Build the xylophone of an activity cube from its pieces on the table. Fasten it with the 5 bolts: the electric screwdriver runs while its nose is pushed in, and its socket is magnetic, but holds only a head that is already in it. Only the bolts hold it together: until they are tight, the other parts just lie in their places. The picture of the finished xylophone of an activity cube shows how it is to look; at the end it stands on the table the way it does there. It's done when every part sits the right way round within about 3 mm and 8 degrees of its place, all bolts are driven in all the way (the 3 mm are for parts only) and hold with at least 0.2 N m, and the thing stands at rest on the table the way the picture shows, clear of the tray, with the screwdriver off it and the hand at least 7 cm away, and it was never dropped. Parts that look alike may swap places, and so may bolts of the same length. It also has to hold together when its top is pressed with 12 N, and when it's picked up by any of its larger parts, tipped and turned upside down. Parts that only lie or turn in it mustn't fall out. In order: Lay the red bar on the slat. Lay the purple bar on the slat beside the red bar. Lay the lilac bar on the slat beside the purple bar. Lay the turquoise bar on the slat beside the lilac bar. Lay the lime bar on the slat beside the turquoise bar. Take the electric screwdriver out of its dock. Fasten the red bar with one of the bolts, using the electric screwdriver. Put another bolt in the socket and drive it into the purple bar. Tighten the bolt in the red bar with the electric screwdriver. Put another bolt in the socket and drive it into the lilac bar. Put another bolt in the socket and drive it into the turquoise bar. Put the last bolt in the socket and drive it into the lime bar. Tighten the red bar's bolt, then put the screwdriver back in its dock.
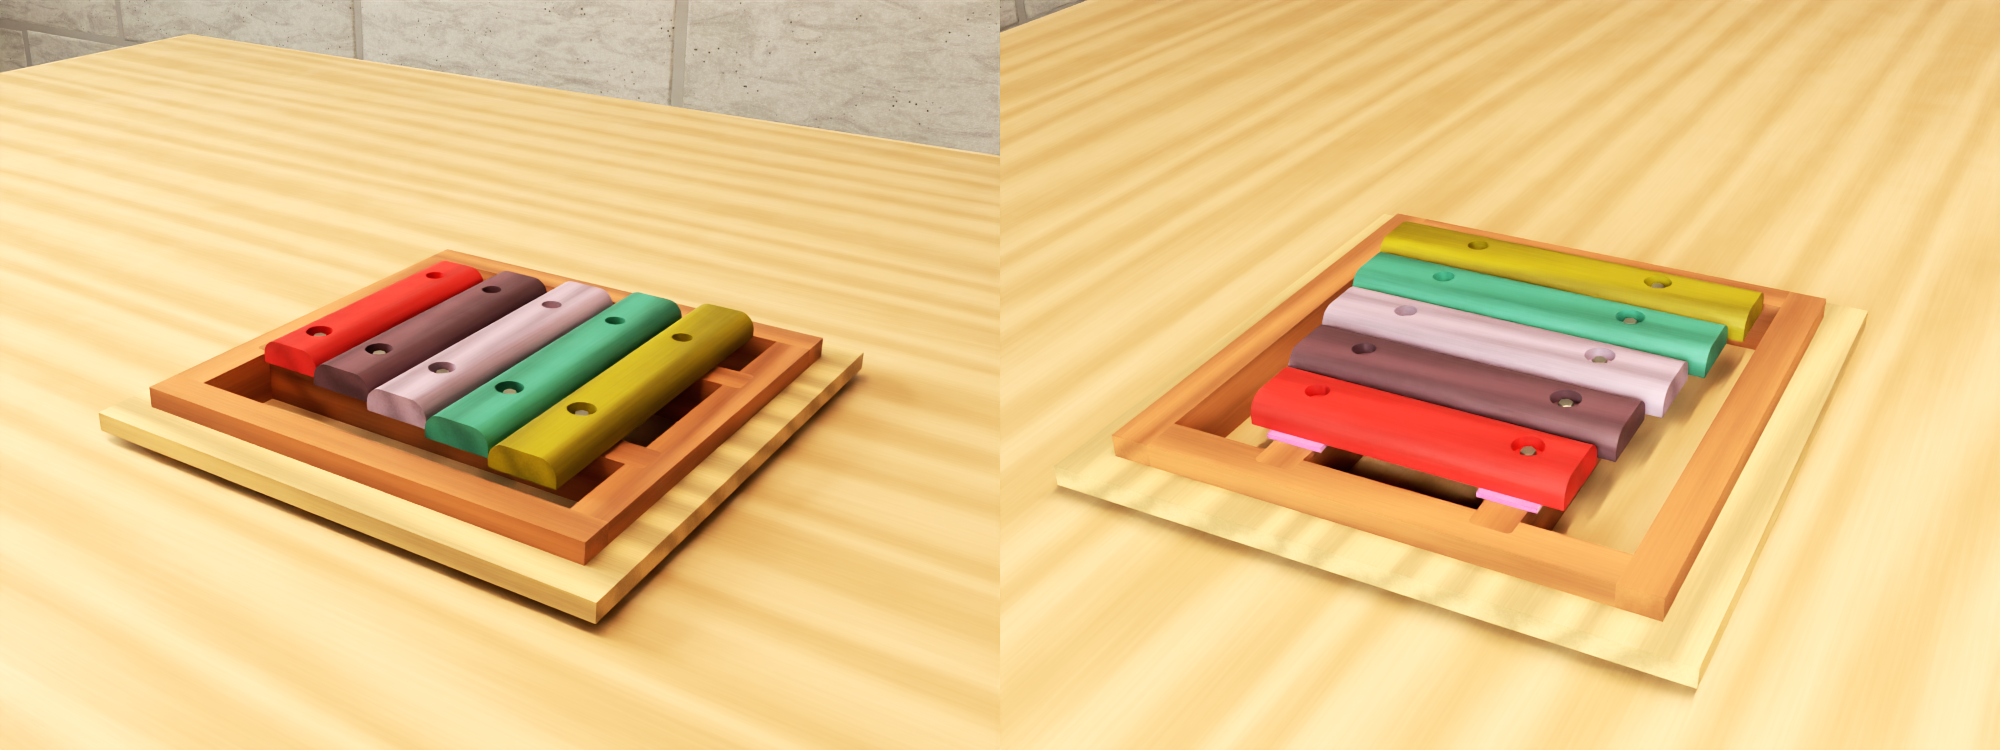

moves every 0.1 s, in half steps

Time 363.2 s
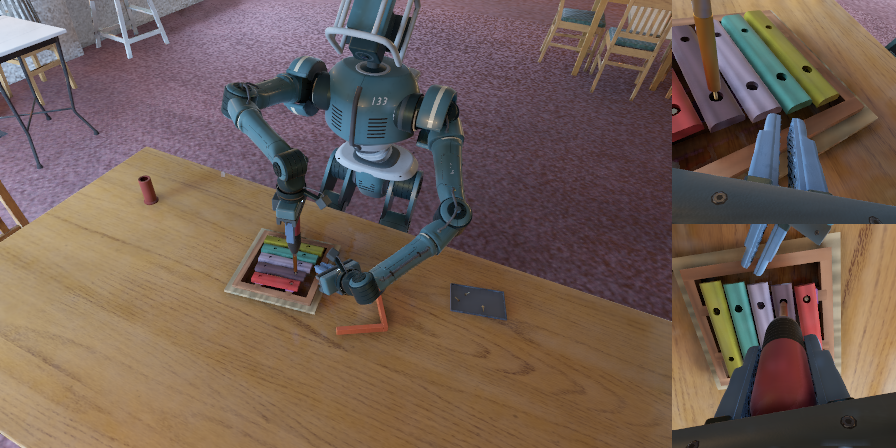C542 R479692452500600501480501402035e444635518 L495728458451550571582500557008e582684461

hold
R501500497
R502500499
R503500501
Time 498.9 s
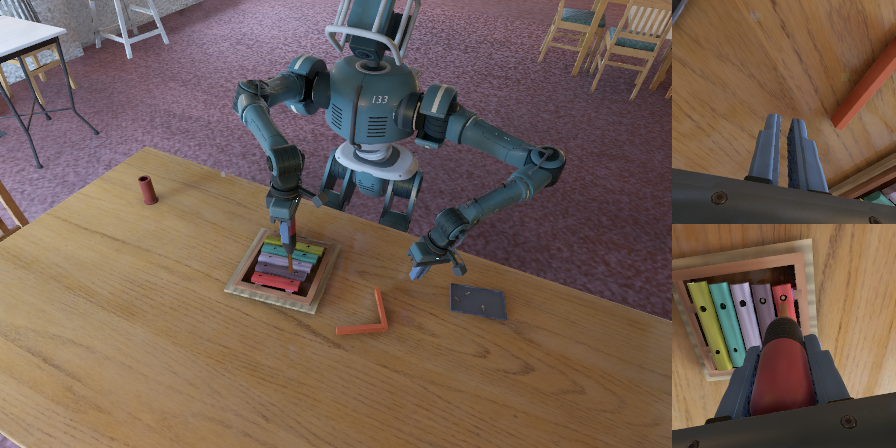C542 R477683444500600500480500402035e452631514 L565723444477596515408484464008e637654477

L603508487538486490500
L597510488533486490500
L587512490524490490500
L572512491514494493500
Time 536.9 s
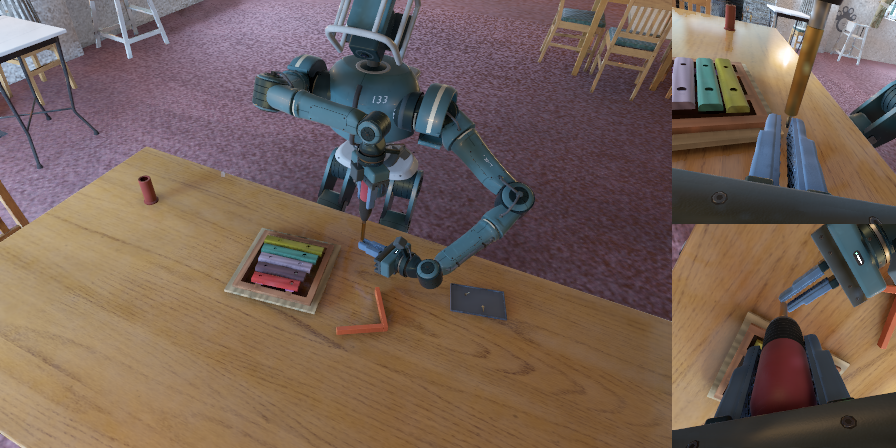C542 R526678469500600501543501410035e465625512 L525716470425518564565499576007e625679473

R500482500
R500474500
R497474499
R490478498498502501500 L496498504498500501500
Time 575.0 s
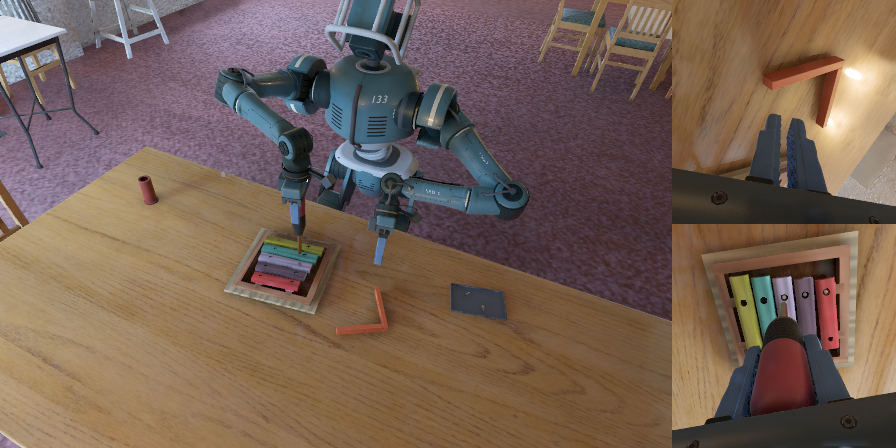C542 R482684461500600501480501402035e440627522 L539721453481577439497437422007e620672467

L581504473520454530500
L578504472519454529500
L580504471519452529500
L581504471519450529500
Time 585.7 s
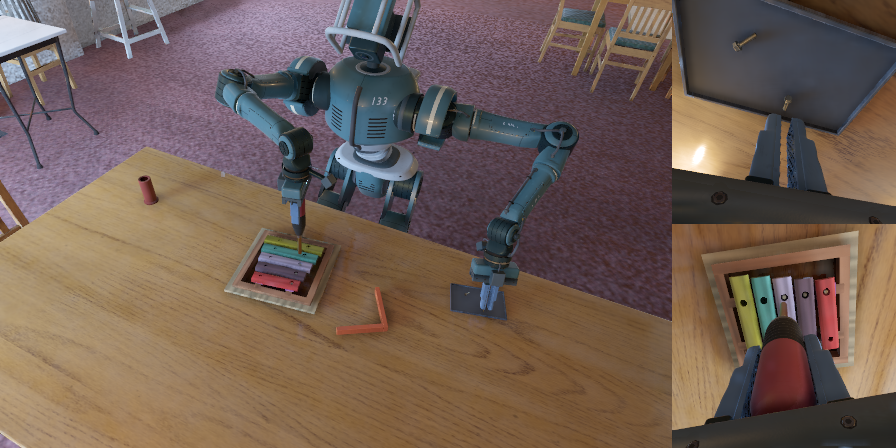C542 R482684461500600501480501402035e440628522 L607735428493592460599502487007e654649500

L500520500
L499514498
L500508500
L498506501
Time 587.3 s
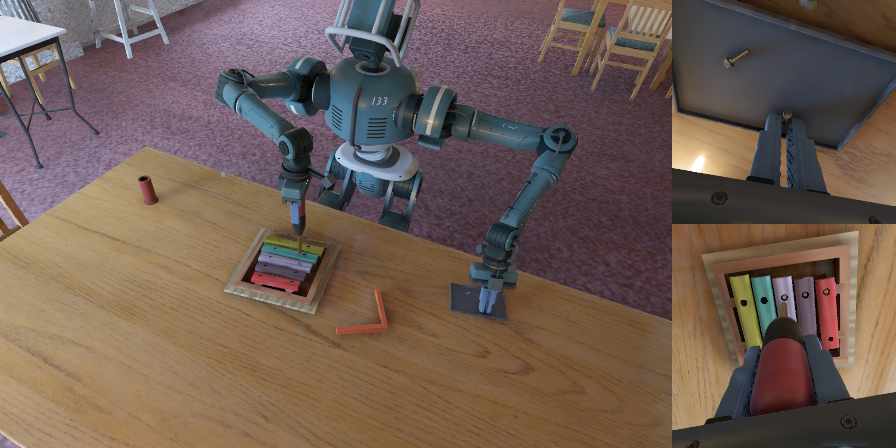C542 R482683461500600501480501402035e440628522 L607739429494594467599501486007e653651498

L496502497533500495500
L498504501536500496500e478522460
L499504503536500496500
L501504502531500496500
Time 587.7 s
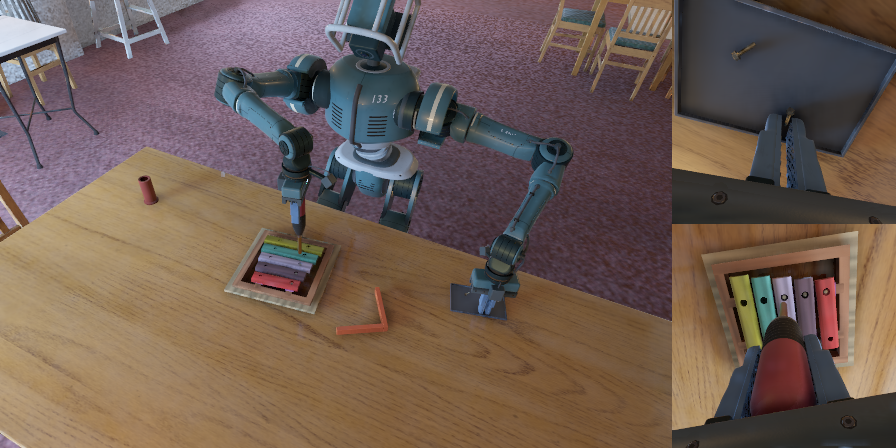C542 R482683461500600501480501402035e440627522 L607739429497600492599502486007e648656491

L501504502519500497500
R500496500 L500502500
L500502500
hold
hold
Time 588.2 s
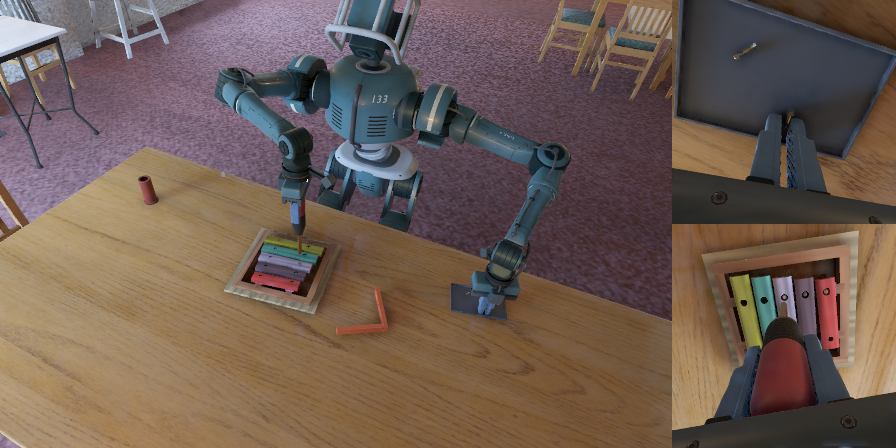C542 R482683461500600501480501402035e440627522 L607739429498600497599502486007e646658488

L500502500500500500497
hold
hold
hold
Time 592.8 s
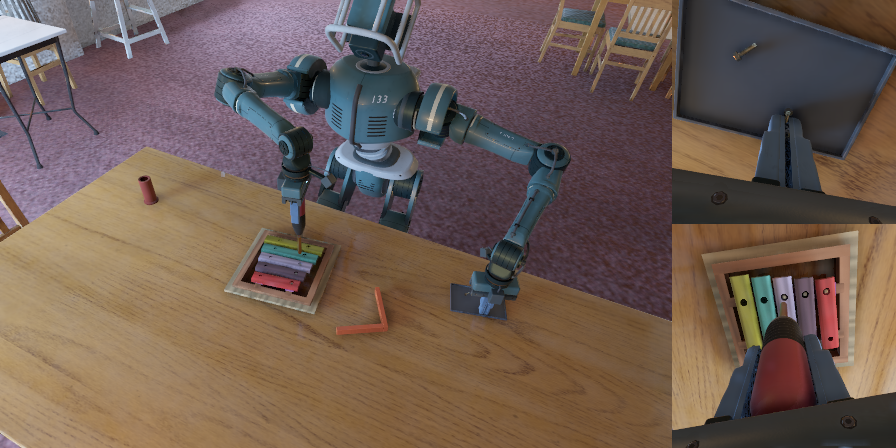C542 R482683461500600501480501402035e440627522 L607739429499600498599501486002e646658488

R501474502 L498472501
R504472503 L498462501501498502500
R510476502500502500500 L495460503502498504500
R529478504500510500500 L487462506505494506500
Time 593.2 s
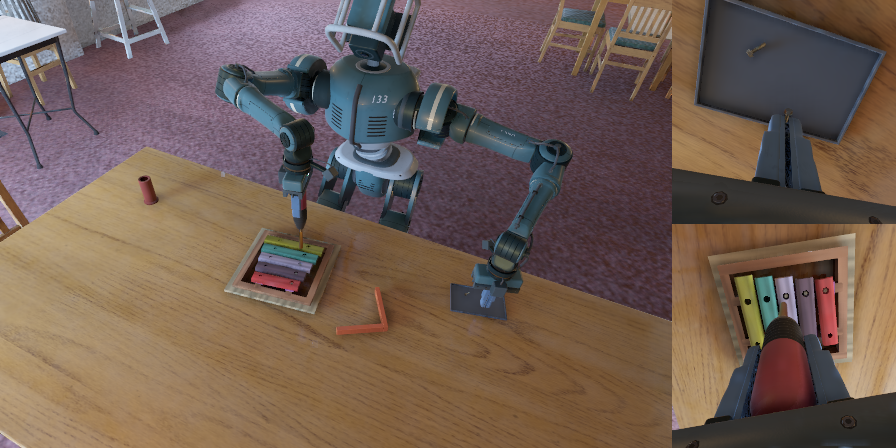C542 R483678462500600501479501402035e441625523 L606731430497600498599503488002e647656489

R547476510500520500500 L479464511509492509500
R568472515498534501500 L468468516513488513500
R581472520500544500500 L462472521517484516500
R594474522500552500500 L453478526521480519500
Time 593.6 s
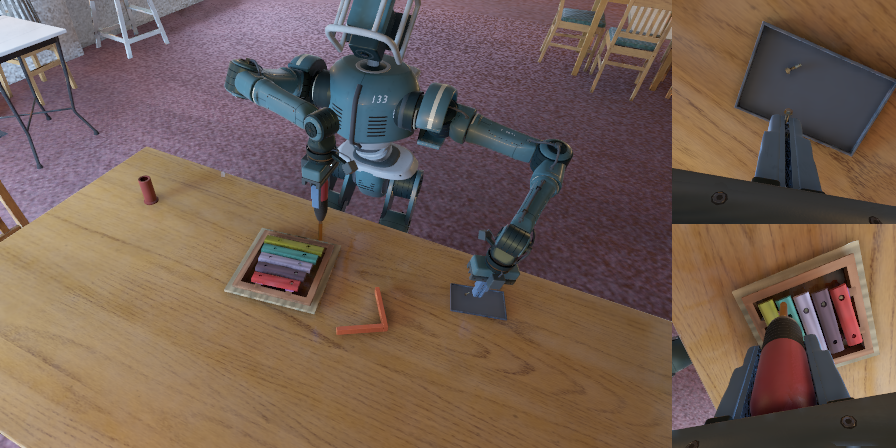C542 R496673465500600501458501409035e448620521 L600725433488599506599512497002e647656489

R597478523500554500500 L445482529523478520500
R591478522500550500500 L438486533526478521500
R579480519500544500500 L433488536531476522500
R566484516500534500500 L424490540537474524500e486506480
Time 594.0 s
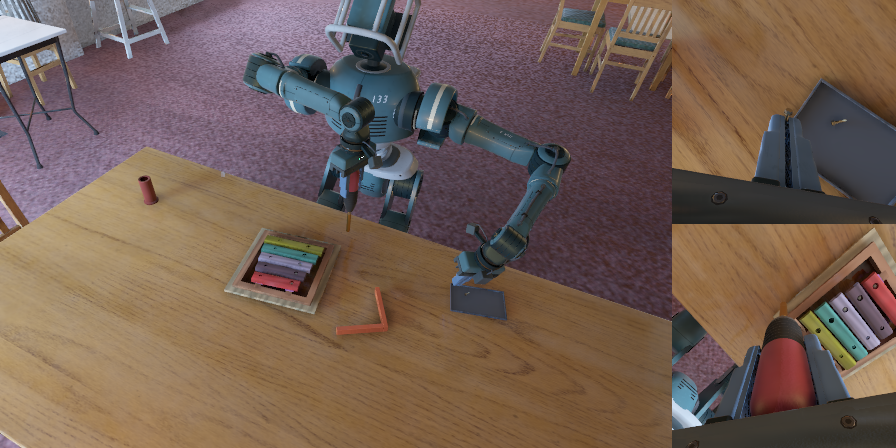C542 R517669470499600501426500433035e460615518 L585721441468592524594527521002e645657487

R553488512499526498500 L417492544541474524500
R538490508499516498500 L415492545543474523500
R525494505 L414494547546474521500
R513500503 L411492546548474521500
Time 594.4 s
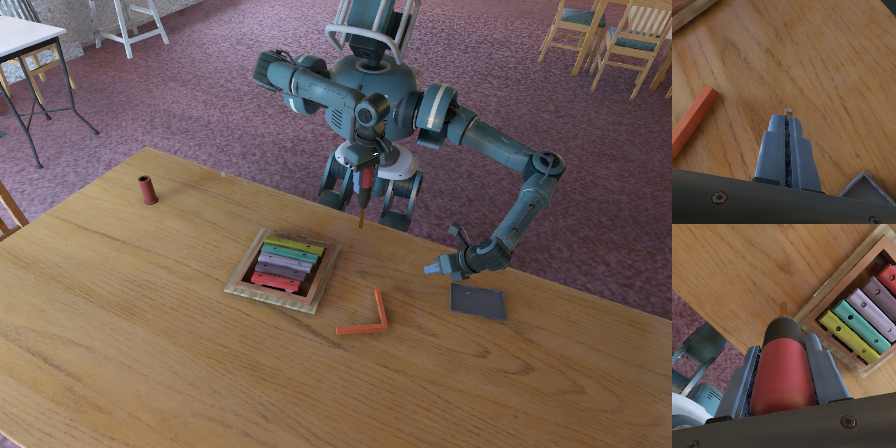C542 R524667472500600501420500440035e467613517 L566719450448573544582531548002e642661482

R505506502 L411492546550476520500
R500506500 L411494546552478519500
R500502500 L413494546552482519500e471532479
L419490543553484516500
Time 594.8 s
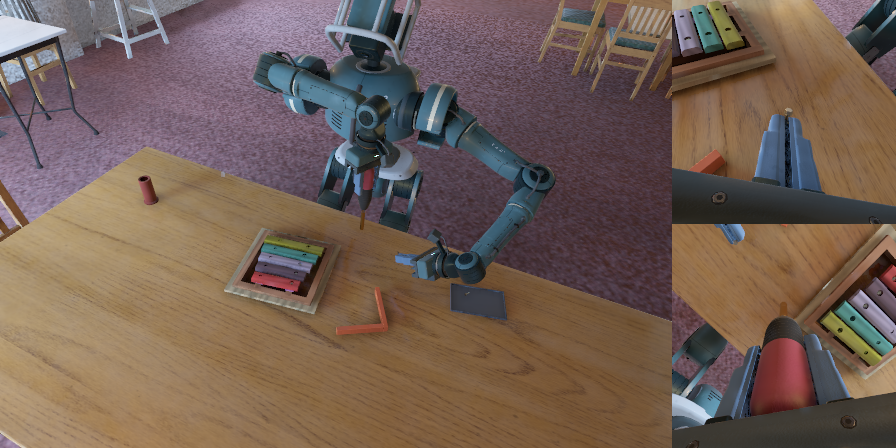C542 R524669472500600501420500440035e467614517 L547718459432545558570518569002e636667478

L424488540552488514500
L428490538547492513500
L432494534536494509500e470548495
L441498529522496504500
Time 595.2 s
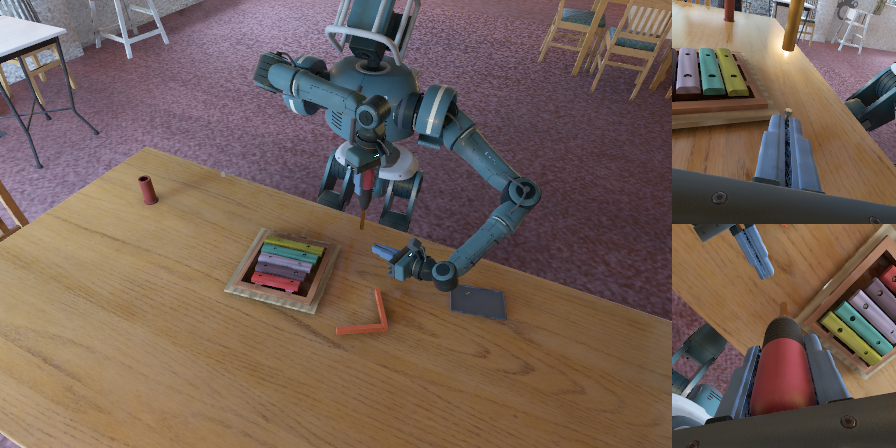C542 R524669472500600501420500440035e467614517 L532716467426520564565500576002e629677475

L451500527511498504500e481538503
L465500520
L478502513
L487500506e494514505
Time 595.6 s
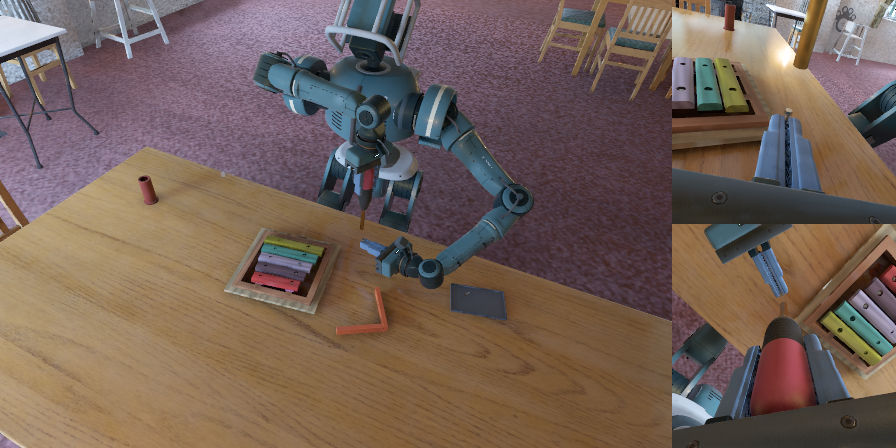C542 R524669472500600501420500440035e467614517 L525716470425518564565499576002e626682475

hold
hold
L500500500
hold
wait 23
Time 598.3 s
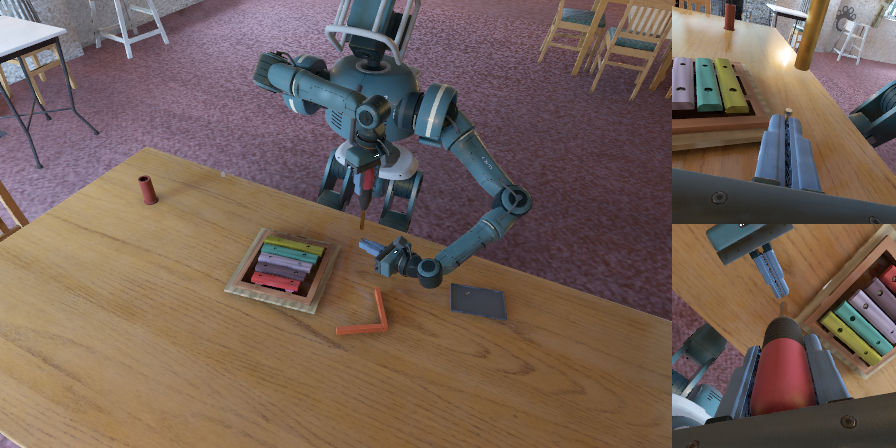C542 R524669472500600501420500440035e467614517 L525716470425518564565499576002e625683476

R502502499
R503510496
R503520496
R503528496
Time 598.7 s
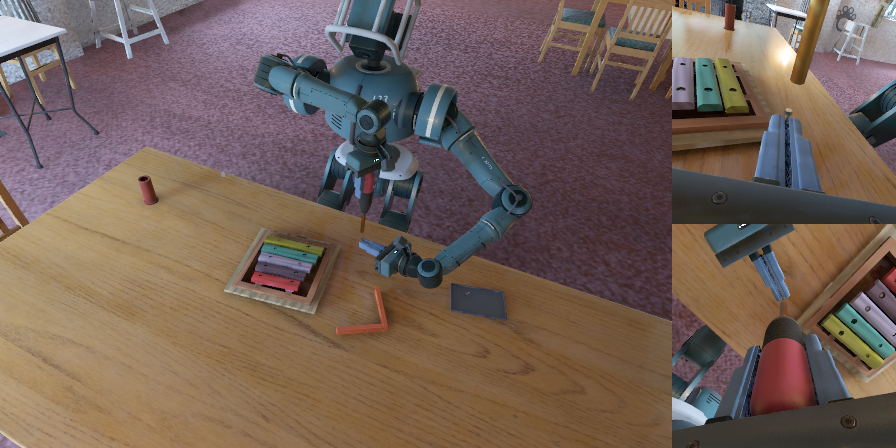C542 R525672471500600501420500440035e467615516 L525716470425518564565499576002e625683476

R503528496
R502520499
R500510500 L500498500
R500506500
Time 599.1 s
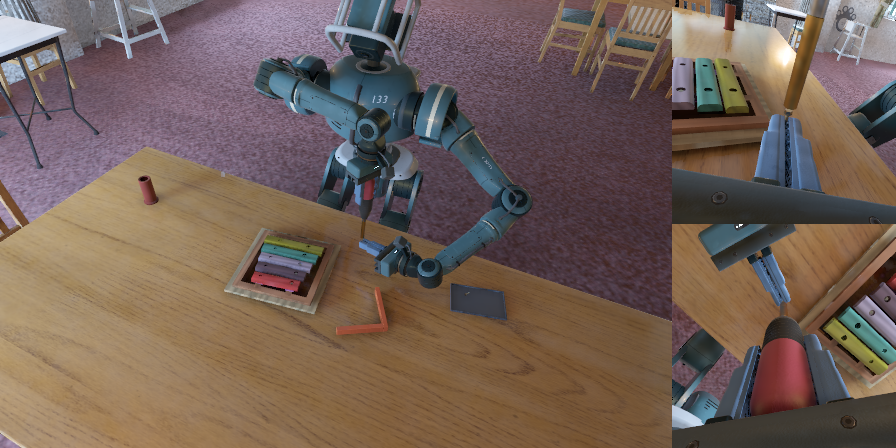C542 R525676471500600501420500440035e467617515 L525716471425518564565499576002e625683476

R500504500500498500500
R503502501500494500500
R503498501500488500500
R501498502500484500500
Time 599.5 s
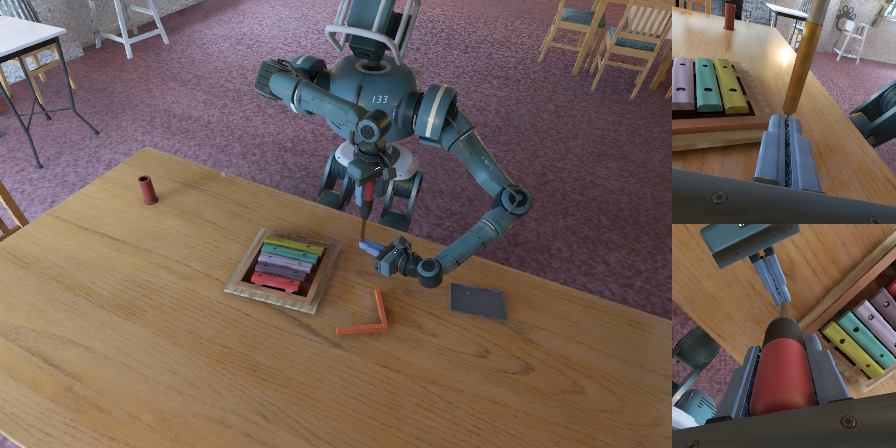C542 R525677471499600500424500435035e467618515 L525716471425518564565499576002e625683476

R500500500500480500500
R500500500502478499500
R500500500502476499500
R501500502500474500500
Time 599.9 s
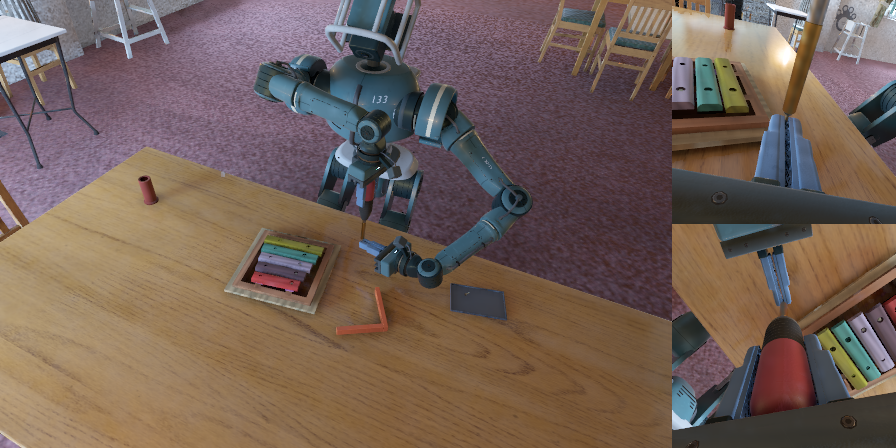C542 R525677470499600501436500424035e467619514 L525716471425518564565499576002e625683476

R501500502500472500500
R500500500502468499500
R500500500502464499500
R500500500500462500500e500502500
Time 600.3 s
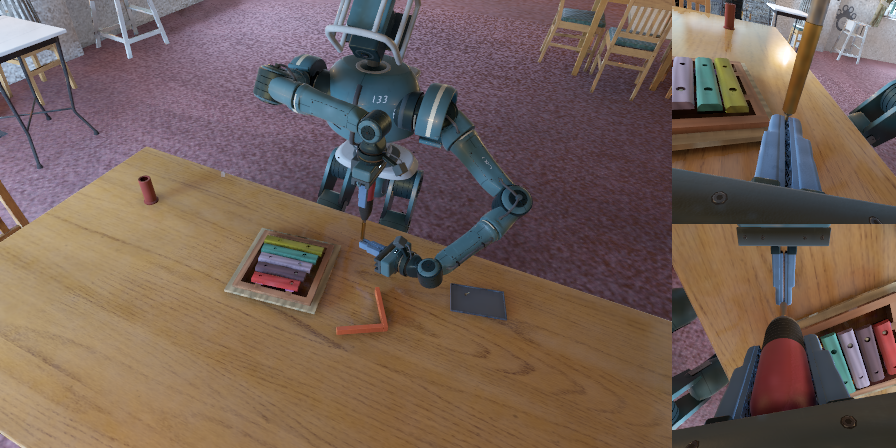C542 R525677470499600501456500410035e467620514 L525716471425518564565499576002e625683476

R500500500500460500500
R500498500502460499500
R500498500502462499500
R501498502500462500500
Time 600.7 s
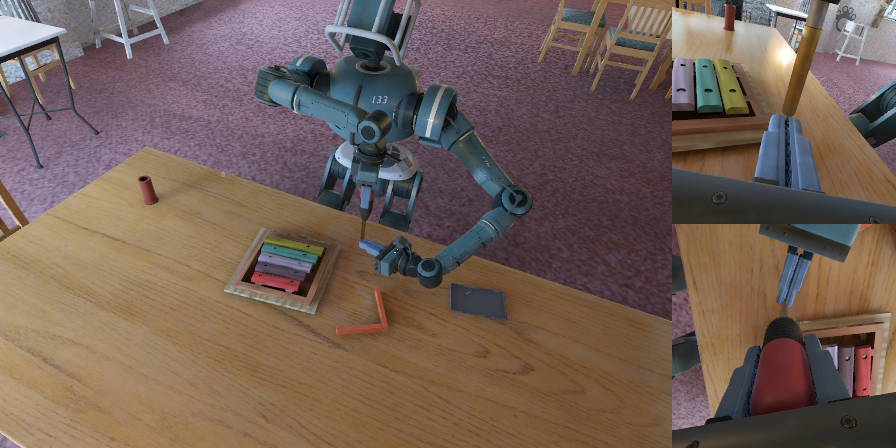C542 R526677470499600501484501401035e467621514 L525716470425518564565499576002e625683476

R501498502500462500500
R500498500502462499500
R498498501502462499500
R498498501502462499500
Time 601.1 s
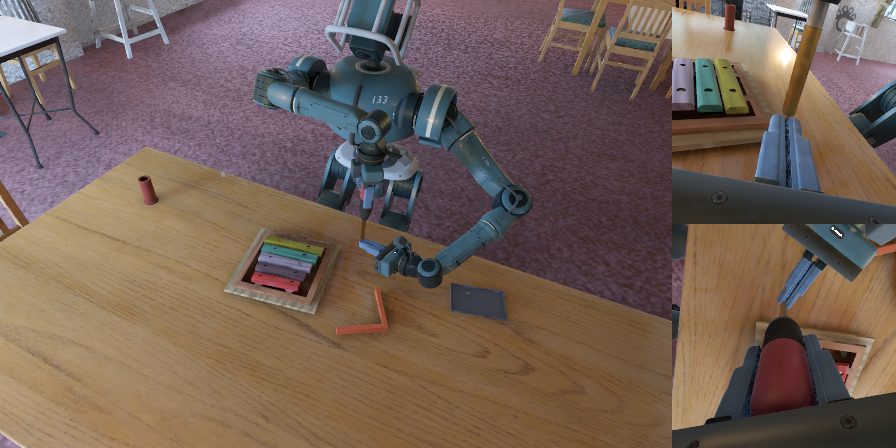C542 R526677469500600500513500401035e466623513 L525716470425518564565499576001e625683476

R500498500502462499500
R500498500502462499500
R503498501500460500500
R501496502500462500500
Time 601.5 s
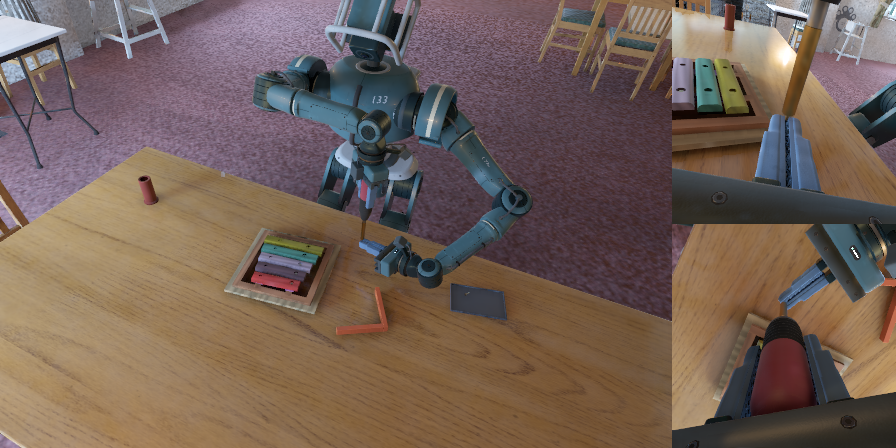C542 R526677469500600500541501409035e465625512 L525716470425518564565499576001e625683476

R500498500502470499500
R500498500502490499500
R501498502500506500500
R501498502500512500500
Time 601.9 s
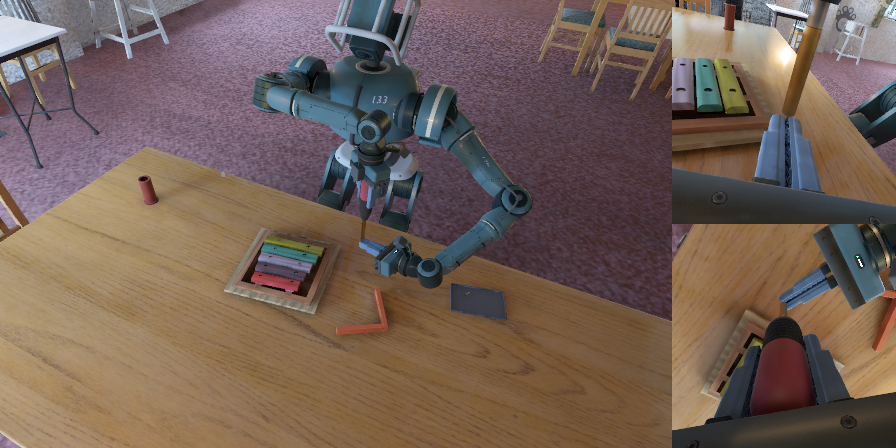C542 R526677469500600501547501412035e465625512 L525716470425518564565499576002e625683476

R500498500502512499500
R500498500502512499500
R501498502500508500500
R499498503500498500500
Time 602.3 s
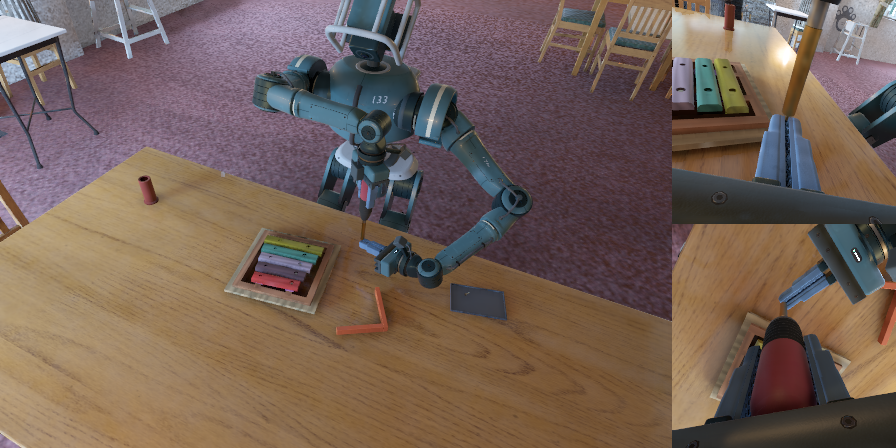C542 R526677469500600500540501409035e465625512 L525716471425518564565499576001e625683476

R499498503502494499500
R499500503502496499500
hold
R501498502
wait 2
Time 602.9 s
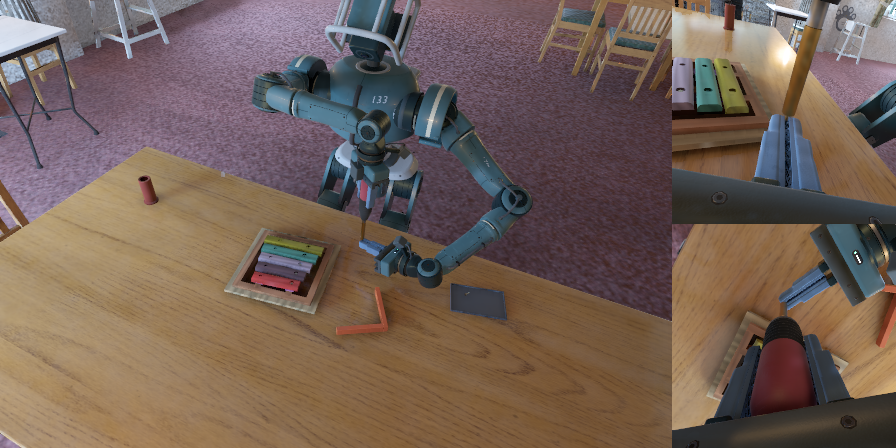C542 R526677469500600500543500410035e465625512 L525716471425518564565499576002e625683476

hold
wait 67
L500502500500500500514
L500502500500500500507
L500500500
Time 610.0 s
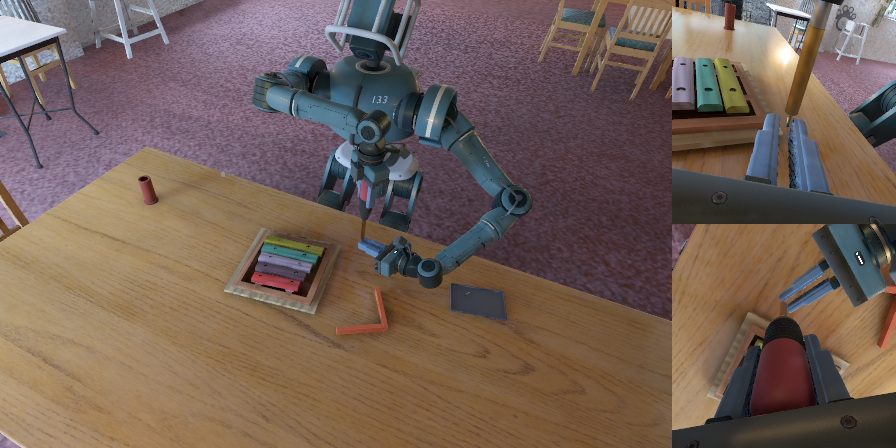C542 R526677470500600501543501410035e465625512 L525716470425518564565499576010e625684476

R500490500
R500478500
R500472500
R497474499
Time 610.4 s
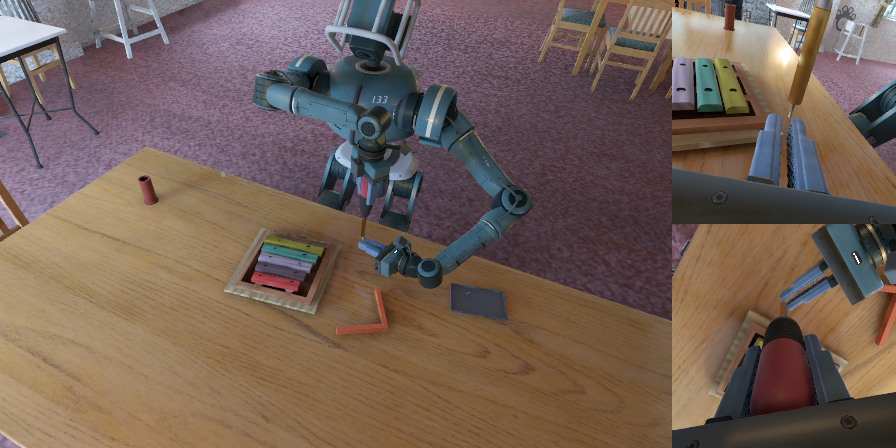C542 R526674469500600501543501410035e465624513 L525716470425518564565499576007e625684476

R485482501498504501500 L493500508498498501500
R470490499498508501500 L487496518494498505500
R454498498500516500500 L479496529479498513500
R440506496500526500500e454494516 L473496536463496521500
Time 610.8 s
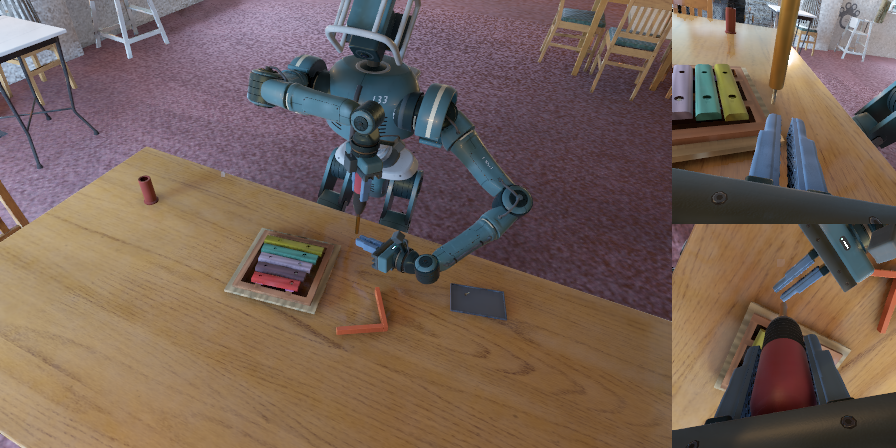C542 R522672469500600500539500408035e461623514 L523715473424518563564504577007e626684477

R423514498500536500500 L473498536452494524500
R411518500500542500500 L479496529448496526500
R408522499500544500500 L480496523445498525500
R415524500502540499500 L479498521445498525500
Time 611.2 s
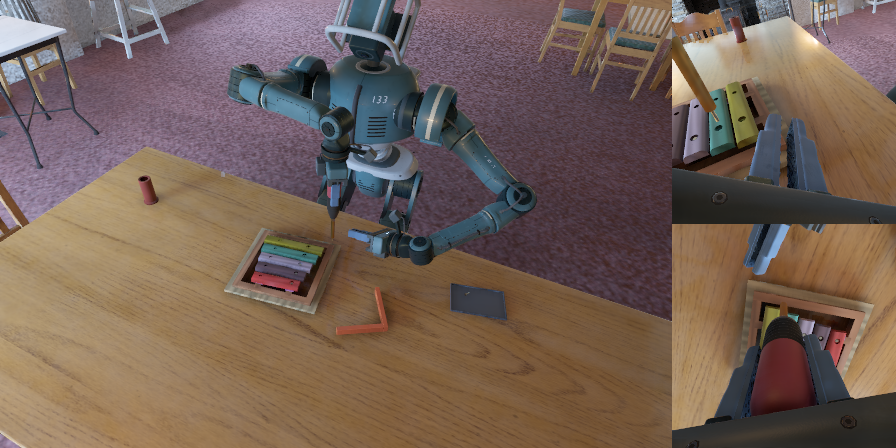C542 R505676469500600500513500401035e447623519 L518715480419525553558541570007e630684480

R427522501500536500500 L479498521445498523500
R436520501501532502500 L481498521444500521500
R449518501501524502500 L481498521445500519500
R462518501500518500500 L481498521445500516500
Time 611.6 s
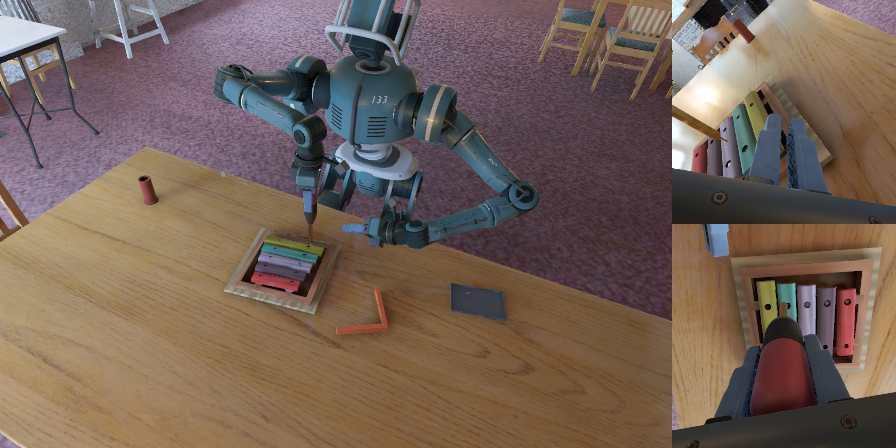C542 R488681469500600501485501401035e438626524 L513714485413531539547578542007e632684482

R475520499500512500500 L481498521443502515500
R485522501 L483498520442504513500e500486491
R494522501 L482498518443504511500
R498520501 L480498519442506509500
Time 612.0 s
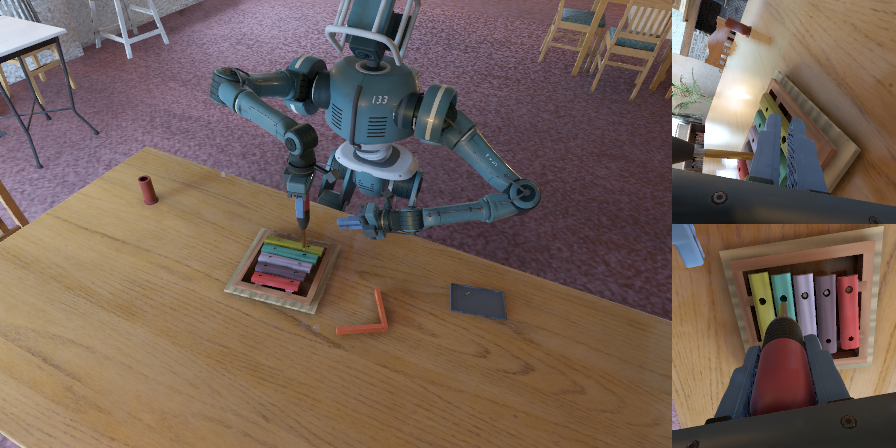C542 R484686470500600501480501402035e436628525 L509714490411537526539592504007e632682480

R500512500 L479498521441508507500e487504491
L479498520443508506500e487528504
R502498499 L479496517442506504500
L479498517441506503500
